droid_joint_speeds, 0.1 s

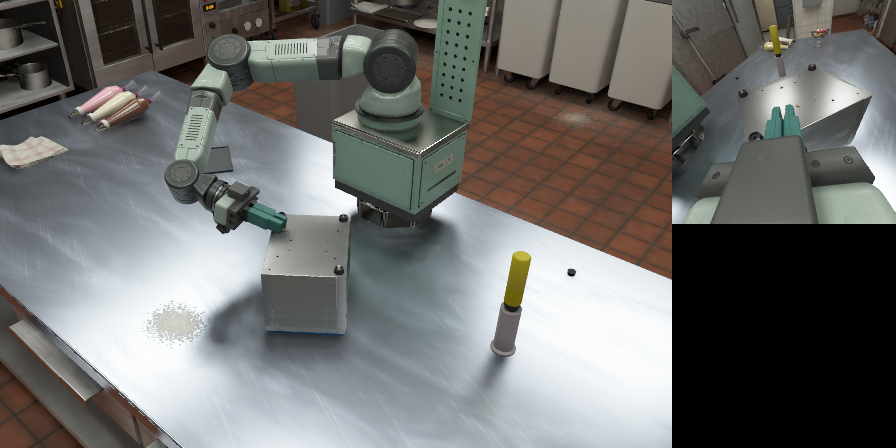R joints 59 90 62 92 -3 70 -116, 413 10 167, -28 94 -19, 96 29 0, 6. Camera 1136 790 892, -62 -54 -57, -66 75 0

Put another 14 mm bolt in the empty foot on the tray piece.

[0.00, 0.00, 0.00, 0.00, 0.00, 0.00, 0.00, 1.00]
